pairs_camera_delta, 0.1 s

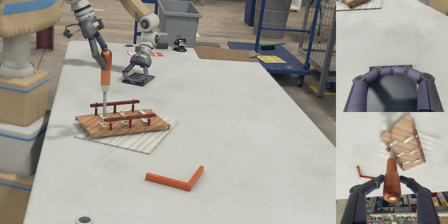R -195 -152 1713, 35 89 29, 14 -36 92, 29, tips 0 -23 145, 0 22 145. L -150 -121 2315, -30 86 -42, -94 -20 27, 0, tips 0 9 129, 0 -6 128. Base. Camera 739, 9 -93 -36

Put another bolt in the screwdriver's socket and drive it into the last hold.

R: position x=+0 y=-1 z=+0 grip=-15 thumb thumb_x=+0 thumb_y=+23 thumb_z=-9 index index_x=+0 index_y=-31 index_z=-14 | L: position x=+1 y=-1 z=+5 thumb thumb_x=+0 thumb_y=-8 thumb_z=-4 index index_x=+0 index_y=+12 index_z=-7 | base forward=+0 left=+0 turn_left=+0.0
